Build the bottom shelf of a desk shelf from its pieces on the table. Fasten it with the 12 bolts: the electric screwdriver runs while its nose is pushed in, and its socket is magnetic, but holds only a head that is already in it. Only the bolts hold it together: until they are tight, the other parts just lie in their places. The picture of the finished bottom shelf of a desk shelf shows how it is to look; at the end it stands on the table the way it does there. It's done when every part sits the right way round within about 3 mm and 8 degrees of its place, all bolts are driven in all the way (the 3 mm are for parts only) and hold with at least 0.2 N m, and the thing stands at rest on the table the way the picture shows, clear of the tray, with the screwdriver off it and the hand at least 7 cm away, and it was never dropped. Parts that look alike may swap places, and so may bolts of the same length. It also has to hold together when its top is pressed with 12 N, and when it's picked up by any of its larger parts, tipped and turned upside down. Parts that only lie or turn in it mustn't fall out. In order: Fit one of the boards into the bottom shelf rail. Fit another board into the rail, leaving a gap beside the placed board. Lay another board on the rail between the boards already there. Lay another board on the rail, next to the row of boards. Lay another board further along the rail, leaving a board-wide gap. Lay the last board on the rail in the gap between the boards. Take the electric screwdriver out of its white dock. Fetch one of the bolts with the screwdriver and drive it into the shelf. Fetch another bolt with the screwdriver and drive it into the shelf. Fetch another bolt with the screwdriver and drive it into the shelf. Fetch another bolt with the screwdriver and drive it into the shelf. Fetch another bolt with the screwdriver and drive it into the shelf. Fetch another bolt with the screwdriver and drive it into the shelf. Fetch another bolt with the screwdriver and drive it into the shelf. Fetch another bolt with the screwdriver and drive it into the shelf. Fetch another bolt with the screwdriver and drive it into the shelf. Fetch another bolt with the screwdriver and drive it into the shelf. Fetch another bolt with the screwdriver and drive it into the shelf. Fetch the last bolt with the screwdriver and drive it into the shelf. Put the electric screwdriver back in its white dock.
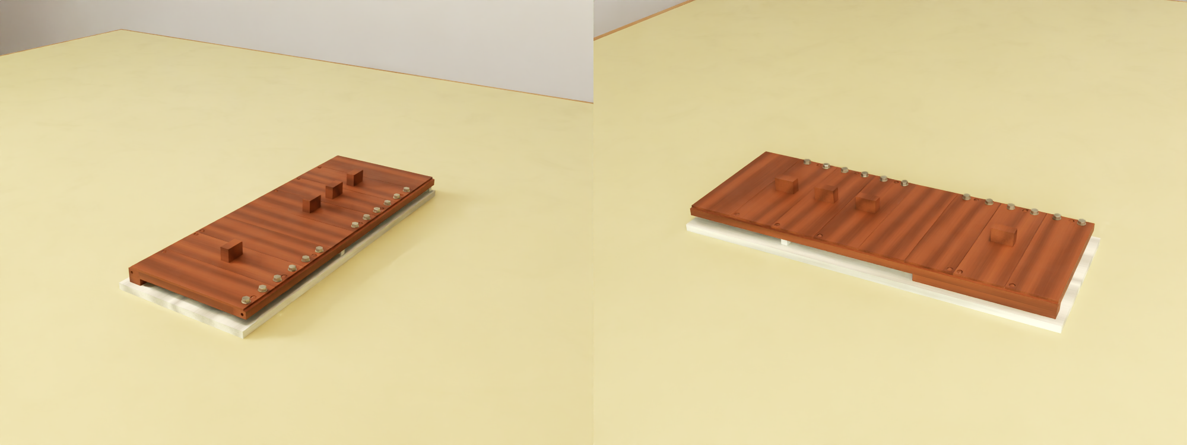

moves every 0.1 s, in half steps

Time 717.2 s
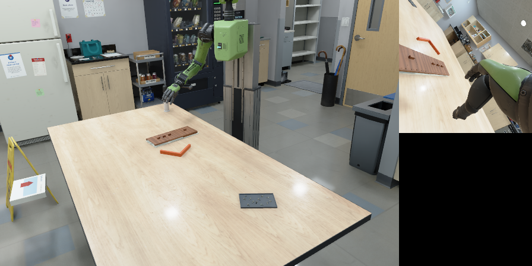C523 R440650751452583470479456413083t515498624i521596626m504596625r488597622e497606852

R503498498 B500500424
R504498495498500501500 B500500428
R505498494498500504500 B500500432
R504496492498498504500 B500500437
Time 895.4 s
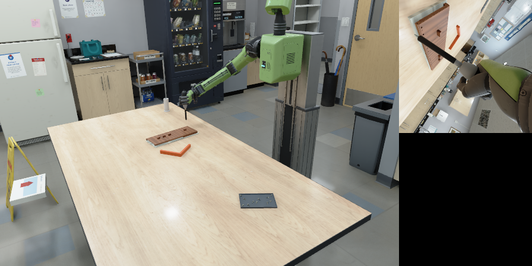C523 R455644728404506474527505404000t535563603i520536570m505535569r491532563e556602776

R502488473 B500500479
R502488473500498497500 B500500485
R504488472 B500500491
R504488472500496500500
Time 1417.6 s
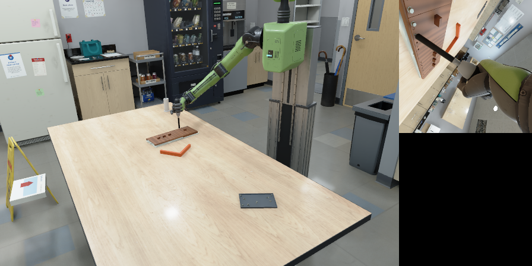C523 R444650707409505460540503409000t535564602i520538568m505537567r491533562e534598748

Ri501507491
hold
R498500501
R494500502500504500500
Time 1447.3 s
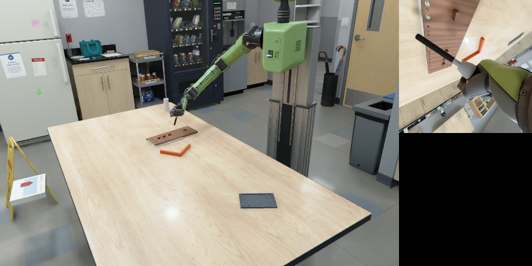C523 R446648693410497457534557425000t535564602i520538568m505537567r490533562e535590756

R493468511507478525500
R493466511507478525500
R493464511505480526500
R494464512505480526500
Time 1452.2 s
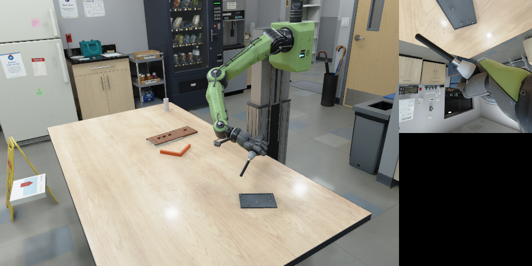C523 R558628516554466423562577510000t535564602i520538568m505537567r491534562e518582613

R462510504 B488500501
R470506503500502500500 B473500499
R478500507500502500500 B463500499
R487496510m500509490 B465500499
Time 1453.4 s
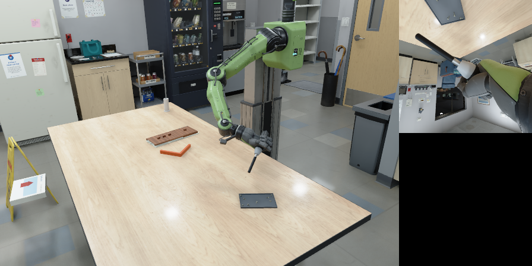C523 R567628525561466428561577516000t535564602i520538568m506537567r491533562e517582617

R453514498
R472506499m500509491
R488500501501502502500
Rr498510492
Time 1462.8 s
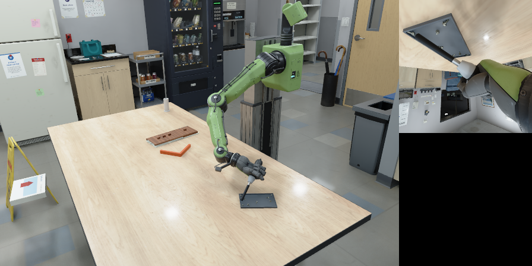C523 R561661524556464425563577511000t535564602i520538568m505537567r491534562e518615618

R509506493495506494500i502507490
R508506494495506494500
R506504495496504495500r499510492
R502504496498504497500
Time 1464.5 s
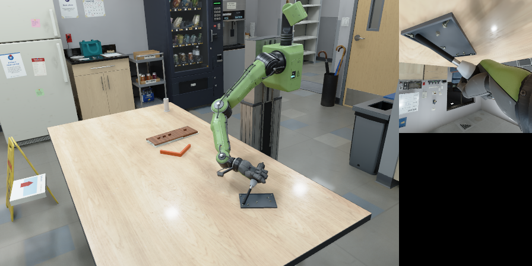C523 R561662521548456424569572502000t535564602i520538568m505537567r490533562e523623619

hold
hold
hold
hold
Rm501509491r500510492
hold
hold
Ri501507490
hold
Rm500509491
Rr499510492
hold
hold
hold
Rm499509491
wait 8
Rm500509491
hold
hold
Rr498510492
hold
Rm501509490
Ri502507491
Rr499510492
hold
hold
Ri501507490
Rm500509491r499510492
hold
hold
Ri500507490
Rm499509490
hold
Rr500510492
hold
hold
hold
hold
hold
Rm500509491
hold
Rr499510492
Ri501506490
hold
hold
hold
R499498498m501509491
R498494497
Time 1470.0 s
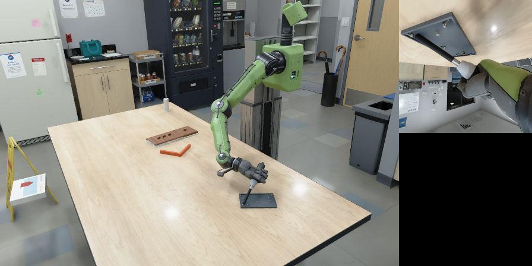C523 R561662521548456424569572502000t535564602i520538568m505537567r491534562e523623619

R496494495
R496496495
R498498497500500500500
R498498497499500498500m500509490
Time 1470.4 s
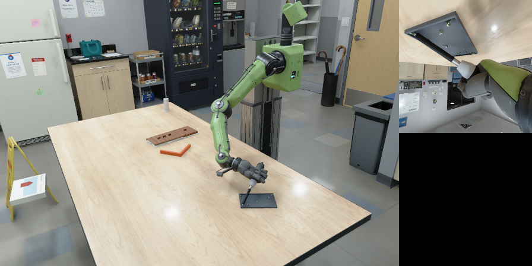C523 R560662520548456424570572502000t535564602i520538568m506537567r491534562e523622618

R498498497499502498500
R499498496r498510492
R499496496
R496496495499500498500m499509491
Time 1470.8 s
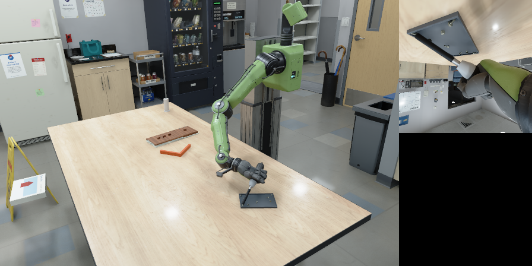C523 R560661520546455424570571501000t535564602i520538568m506537567r490533562e524623618

hold
hold
R499502498500502500500
Rr499510493
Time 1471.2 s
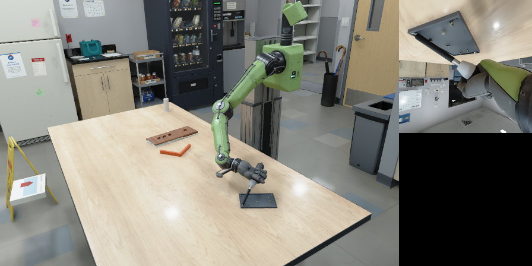C523 R559661519545454424571570500000t535564602i520538568m505537567r490533562e524624618

R500502500
R500502500500500500500
Rr500510492
hold
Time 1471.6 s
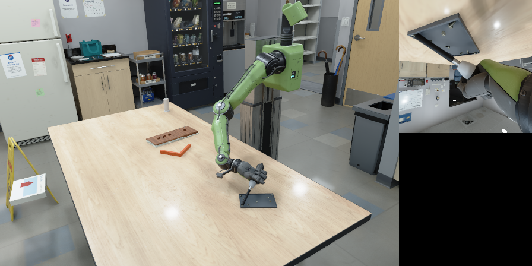C523 R559662519544453423572570499000t535564602i520538568m505537567r490534562e525624618

Rm501509490
R499498498
R499496498
hold
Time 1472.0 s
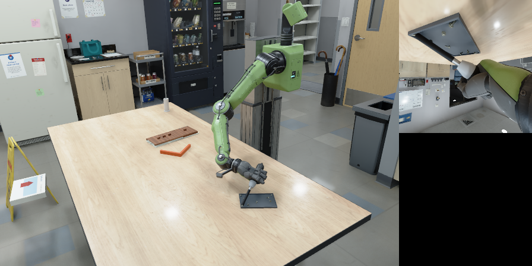C523 R559662519544454423572570499000t535564602i520538568m506537567r491534562e525624618

R499496498
R499496498
R499494498m500509490
hold
R499494498
Rr499510492
R497494500
Rm499509490
hold
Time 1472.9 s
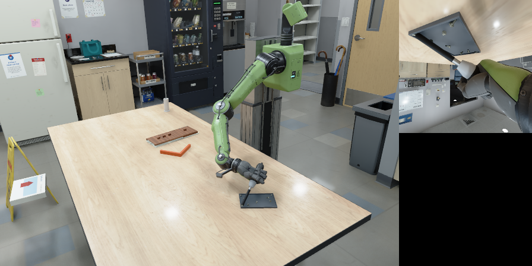C523 R559661519544454423572569500000t535564602i520538568m506537567r491534562e525624617

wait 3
R500496503
R502496503498496504500
R504496505499496506500
R505494506499494506500m500509490
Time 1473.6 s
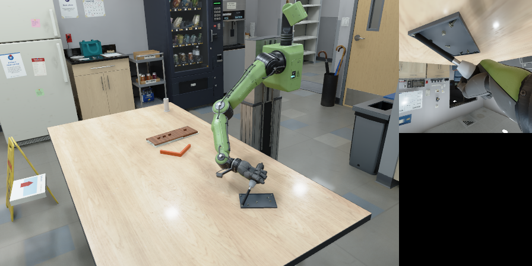C523 R559661519545455423571570501000t535564602i520538568m505537567r491534562e524623618

R506494508501494507500
R507492509502494506500
R508492507502494506500
R506494505504496505500
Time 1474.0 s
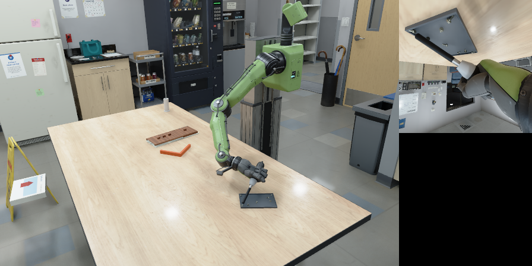C523 R560661520549457424569572503000t535564602i520538568m505537567r491534562e522621618

R504494502504496505500
Rm501509491
hold
hold
hold
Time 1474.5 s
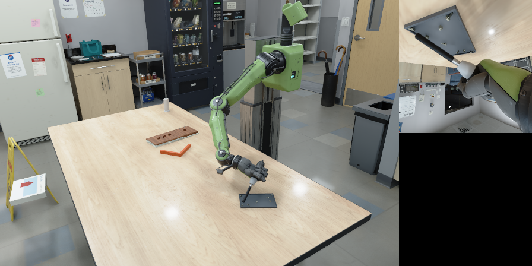C523 R561660521551459424567574506000t535564602i520538568m506537567r491534562e521619618

hold
Rm500509490
hold
hold
Rr498510491
Rm499509490
hold
Rr499510492
Ri501507491m500509491
hold
hold
hold
hold
hold
hold
Rr500510492
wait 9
Rm501509491
Rr499510493
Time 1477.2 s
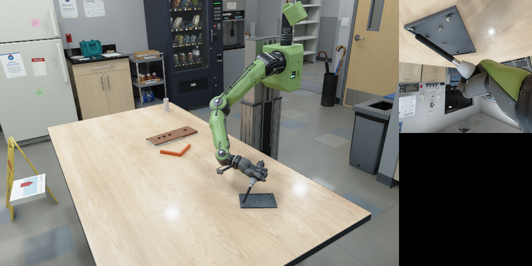C523 R561660521551459424567574506000t535564602i520538568m506537567r491533562e521619618

hold
Ri501506490
hold
Rm500509490
hold
Rm499509490r498510492
hold
hold
hold
Rr499510492
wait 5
Rr500510492
hold
hold
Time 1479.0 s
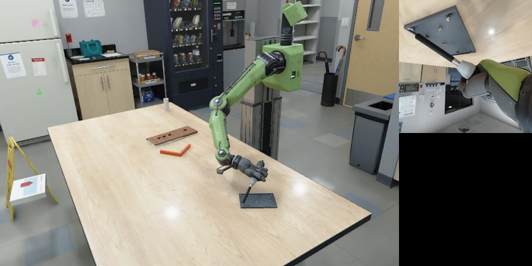C523 R561660521551459424567574506000t535564602i520538568m506537567r491534562e521619618

hold
Rm501509490
hold
hold
hold
Ri500507490r499510492
Rm500509490
hold
hold
hold
Rm499509490
hold
hold
hold
hold
Rr498510492
Ri501506490
hold
hold
Rm500509491
Rr499510492
hold
Rm501509490r500510492
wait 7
Rm500509491
hold
hold
Rm499509490
hold
hold
hold
R503496500i501507490
R502494499504498502500
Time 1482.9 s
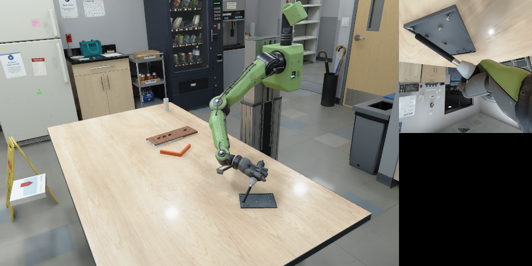C523 R561660521551459424567574506000t535564602i520538568m505537567r491534562e521619618

R498486484509502498500
R493478468512506493500r499510491
R489470453519512485500
R485464445524514482500m500509491
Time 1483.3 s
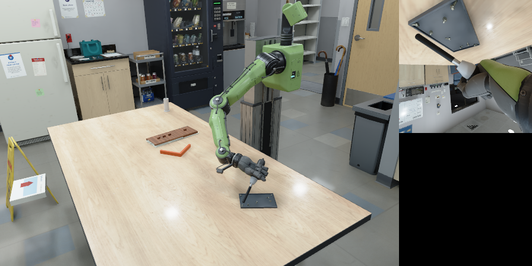C523 R559655513544464418573568510000t535564602i520538568m505537567r491533561e521617615

R483462442527516479500
R483464445526518478500
R483468452524518476500
R484468457522518476500
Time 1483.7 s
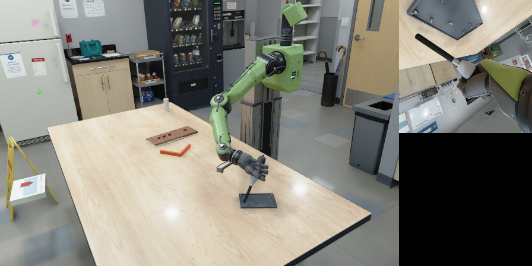C523 R555649502528474408585552511000t535564602i520538568m505537567r491533561e522614610

R485474461522518476500
R485478464522518476500r498510492
R483484468522516473500
R484486469520516474500m501509491
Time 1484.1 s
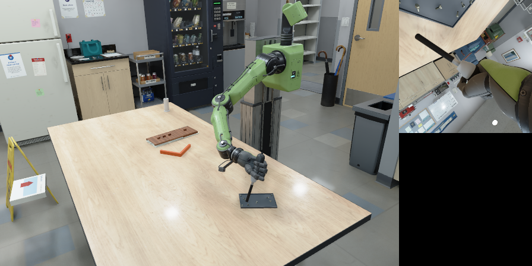C523 R550645494512485402594534506000t535564602i520538568m505537567r490533561e523613607

R484490472520516474500r499510492
R485492474519516472500
R486496478521516471500
R488500481519516472500
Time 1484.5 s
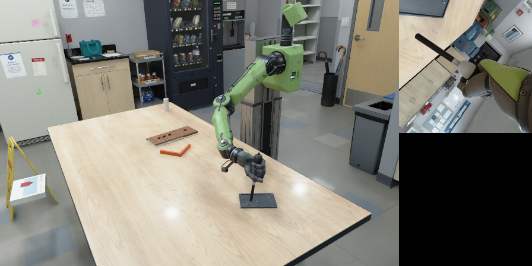C523 R547644489499498400599514498000t535564602i520538568m506537567r490533561e525614605

R490502487516514478500
R494504492512510483500
R496502495507506489500m500509490
hold
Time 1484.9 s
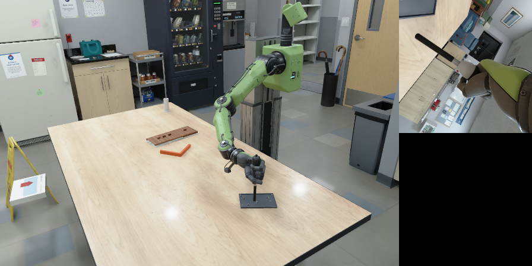C523 R545646487493505400600503493000t535564602i520538568m506537567r490533561e526615604

Rr500510492
Rm499509491
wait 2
Rr499510493
R498498501 B500500497
R484498502 B500500486
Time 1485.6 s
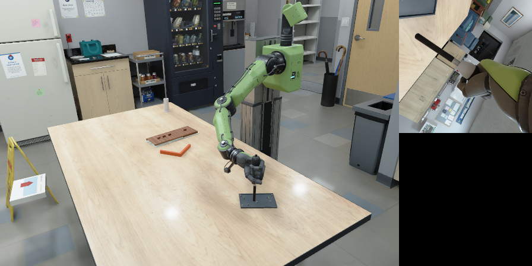C523 R544646487492505400600503492000t535564602i520538568m505537567r491534562e526615604

R455502504503504500500 B500500471
R432504507503506500500r499510492 B500500464
R445504510 B500500472
R498498501500500500500m500509490
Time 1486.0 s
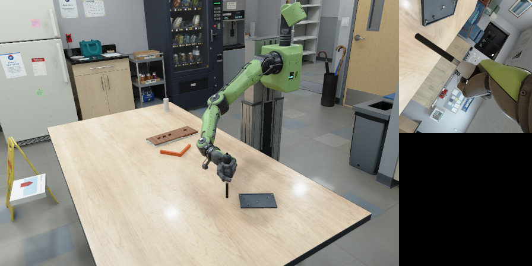C523 R517647495482506402598503482000t535564602i520538568m505537567r491534562e519614611

R554492491500496500500
R570492489500496500500
R548494496
R520496500
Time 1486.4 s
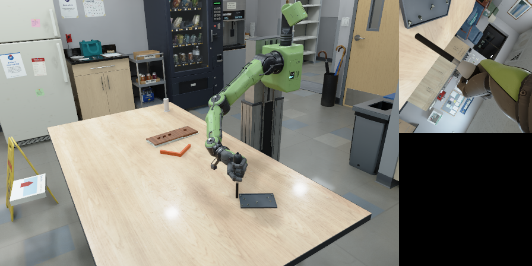C523 R527646493483505402599503483000t535564602i520538568m505537567r491534562e519615612

hold
hold
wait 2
Rm501509490
hold
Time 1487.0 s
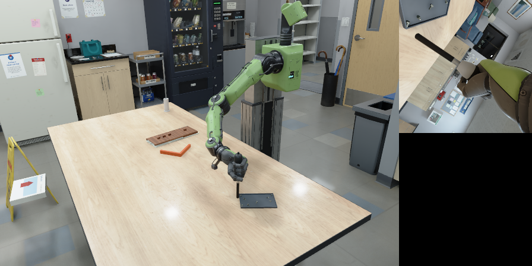C523 R527646493483505402599503483000t535564602i520538568m506537567r491534562e520615612

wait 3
Rm500509490
R500500500500500500500
R502506499499502498500
R503514498497504500500
R503522500500504500500m499509490
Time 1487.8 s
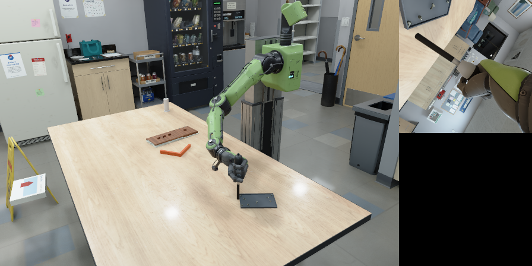C523 R527647493482503402598503482000t535564602i520538568m506537567r491534562e521617612

R501522504500504500500
R501514504
hold
hold
hold
hold
hold
hold
Rm500509490
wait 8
Rm501509490
hold
hold
hold
Rr499510491
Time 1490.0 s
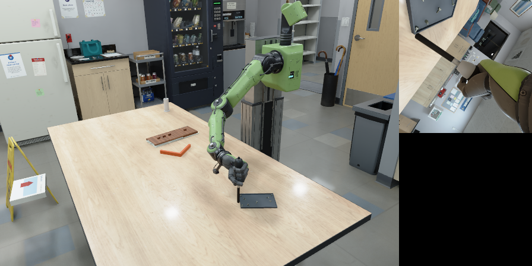C523 R527651493480503402598503480000t535564602i520538568m506537567r491534562e523619612

hold
Rm500509491
hold
hold
Rm499509491
hold
Rr499510492
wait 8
Rm500509491
Rr499510493
hold
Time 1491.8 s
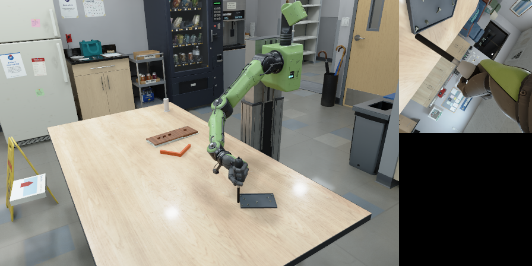C523 R527651493480503402598503480000t535564602i520538568m505537567r491533562e523619612

hold
hold
hold
hold
Rm501509490
hold
hold
hold
hold
Rm500509490
hold
hold
hold
Rm499509490r499510492
hold
hold
hold
hold
hold
hold
hold
Rm500509490
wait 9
Rm501509490
hold
hold
R512506499502502499500
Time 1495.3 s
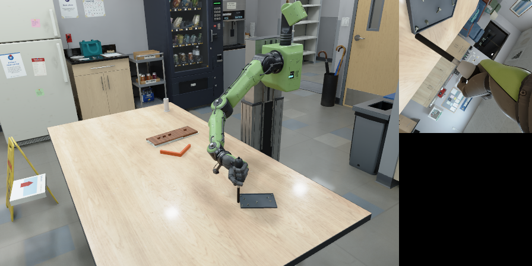C523 R528651493480503402598503480000t535564602i520538568m506537567r491534562e523619612

R525514496504506499500
R525516496m500509490
R512508499502502499500
hold
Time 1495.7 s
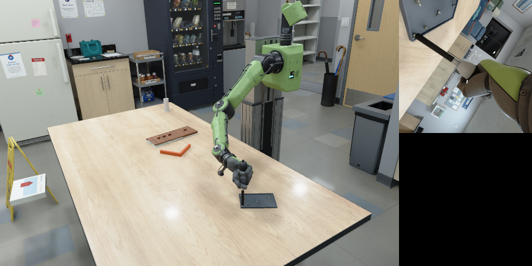C523 R531654492477504403597502477000t535564602i520538568m506537567r491534562e525622612

R500502503
Rm499509490
R500502500501502502500
R504502505501498502500
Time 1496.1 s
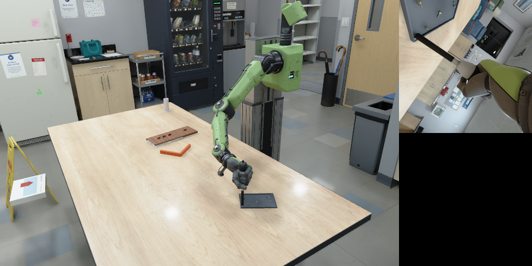C523 R531654492477504403597503477000t535564602i520538568m505537567r491534562e525622612

R509502511502494499500i501507491
hold
R500500500500500500500
R499500496
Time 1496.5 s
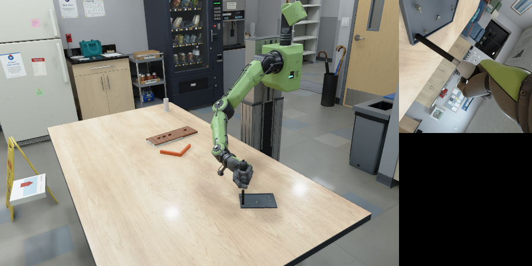C523 R532654493479505402598502479000t535564602i520538568m505537567r491534562e525622612

R498500494500504500500r499510491
hold
hold
Rm501509491
R501498502498498501500r499510492
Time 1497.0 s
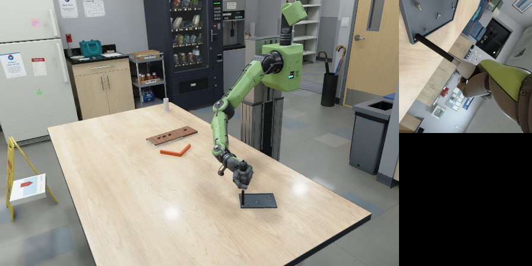C523 R531654493477505403597502477000t535564602i520538568m505537567r491533561e525622612

R502496503
R501494502500498500500
R503492500500498500500
R503490500i500507490
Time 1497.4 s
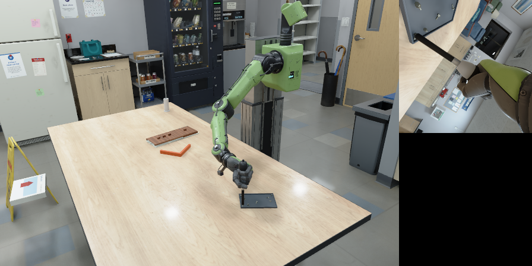C523 R532654493479505402598503479000t535564602i520538568m506537567r491533562e524621612

R492492496500502500500m500509490
R481494492500506500500
R484496492500506500500
hold
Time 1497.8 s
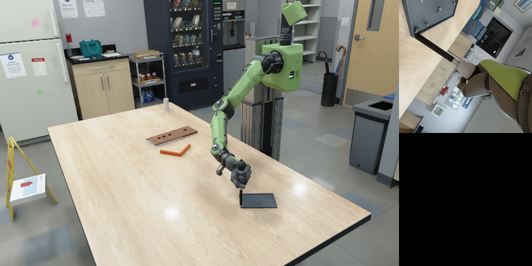C523 R529653492476504403597503476000t535564602i520538568m506537567r491533562e525621611

R500498500t500502499m499509490
Ri501506490
R501498502502500499500
Rt499502499
hold
hold
Rt500501499m500509491
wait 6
Rm501509491
hold
Ri501507490
hold
hold
Rr499510493
Rm500509490
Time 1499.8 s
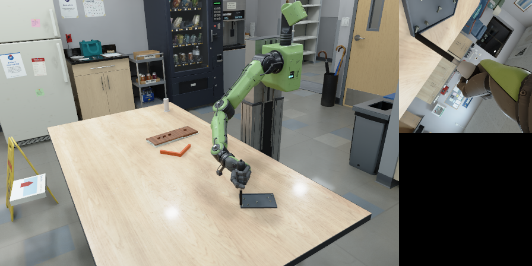C523 R529653492476504403597502476000t535564602i520538568m506537567r491533562e525621611

hold
Rm499509490
hold
hold
hold
hold
Rr500510492
hold
hold
hold
Rr499510492
Rm500509490
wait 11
Rm501509490
Rr498510492
hold
hold
Rr499510492
Rm500509490
hold
hold
hold
Rm499509490
hold
hold
hold
hold
hold
Rr500510492
hold
hold
Rm500509491
hold
Rr499510492
hold
hold
hold
hold
hold
Rm501509490
hold
hold
hold
Rm500509490
hold
hold
hold
Rm499509490
hold
hold
Rr498510492
R510498503502498499500
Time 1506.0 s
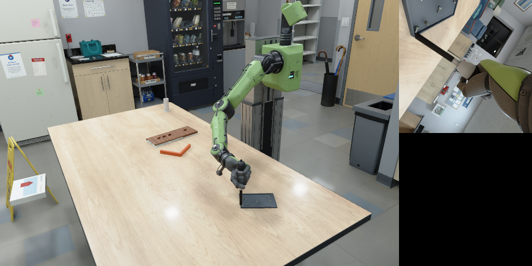C523 R529653492476504403597502476000t535564602i520538568m505537567r491534562e525621611

R532496508502494499500
R539496511501492502500r499510492
R525498509501494502500
R508498504
